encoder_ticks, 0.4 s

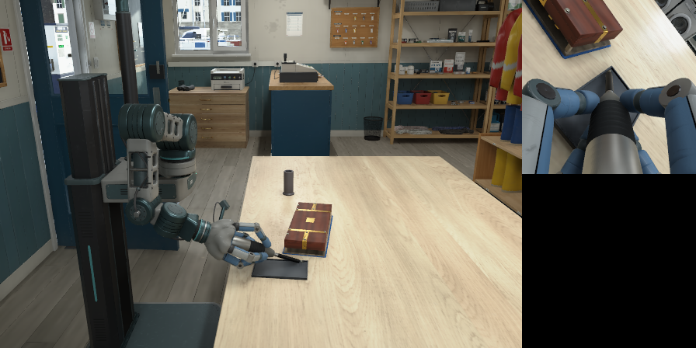R joints 54 43 66 115 -64 14 -7, 420 -394 808, 89 13 -43, 14 -99 -1, 23, tips 0 -26 155, 28 0 156, 0 16 156, -15 0 156. Torso joints 578. Base. Camera 430 -1495 1374, -1 95 -30, 100 1 -1
2665,2539,2795,3352,1325,2210,1974,23,0,-26,155,28,0,156,0,16,156,-15,0,156,578,0,0,2048

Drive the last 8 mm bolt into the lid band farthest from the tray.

2654,2536,2795,3352,1325,2197,1980,8,-1,0,141,-14,-7,128,-3,-16,134,20,-10,130,578,0,0,2048
